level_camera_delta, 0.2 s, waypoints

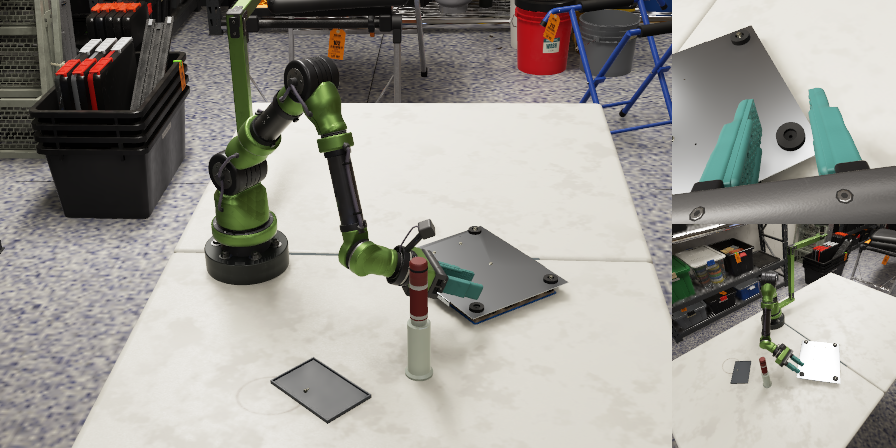R 200 938 1513, 89 41 18, 21 -2 -98, 37. Camera 1019, -2 47 88, 100 4 0

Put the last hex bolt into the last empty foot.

R486493500490493501500
